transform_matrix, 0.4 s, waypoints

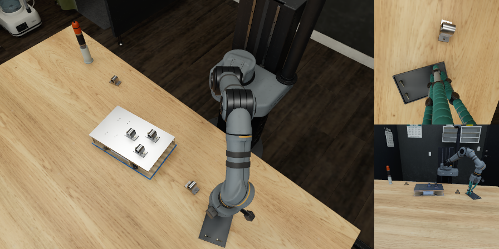R 532 276 20, -5 -20 -98, -60 -77 19, 17. Base. Camera 866 438 1080, -42 -38 -83, -67 74 0
matrix: 0.796 -0.603 -0.055 0.532 -0.600 -0.774 -0.202 0.276 0.080 0.194 -0.978 0.020; gripper: 0.017
base: 0.000 0.000 0.000

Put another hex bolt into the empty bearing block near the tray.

matrix: 0.795 -0.605 -0.043 0.533 -0.599 -0.771 -0.215 0.275 0.097 0.197 -0.976 0.024
